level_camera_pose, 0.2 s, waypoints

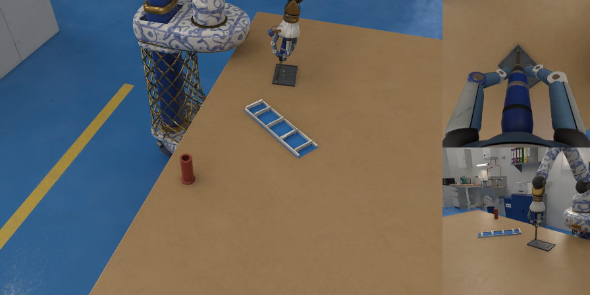R 243 930 1454, -8 99 -8, -5 7 100, 20, tips 0 -18 145, 20 12 146, -12 7 146. Base. Camera 1056, -1 71 71, 100 1 0
R561733613492599492495507600020t500500500i500500500m500500500 B500500500

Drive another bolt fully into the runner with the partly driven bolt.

R571737620458585469488528595017t501527483i464476468m530485477 B500499500
